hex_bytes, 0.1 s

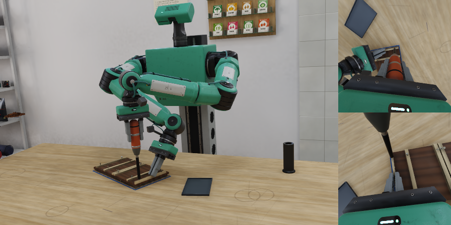R -99 490 1316, -47 79 -39, -65 -1 76, 5. L -149 335 1274, 0 100 0, -94 0 -33, 34. Base. Camera 528, -1 19 98, 100 8 0

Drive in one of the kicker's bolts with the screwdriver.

800800800800800800FEE80A7FF802800800800FF8800800800
